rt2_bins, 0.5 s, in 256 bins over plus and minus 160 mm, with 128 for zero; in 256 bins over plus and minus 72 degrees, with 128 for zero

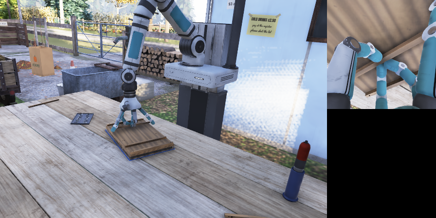R 456 -55 796, 4 13 -99, -32 -94 -14, 9, tips 0 -12 133, 106 -34 136, 7 10 133, -7 10 133, -106 -34 135. Base. Camera 1182 762 1293, -72 -61 -34, -66 75 5

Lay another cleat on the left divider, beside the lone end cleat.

0 127 127 122 128 127 128 247 128 128 128 128 128 128 128 128 128 128 128 128 128 128 128 128 128 128
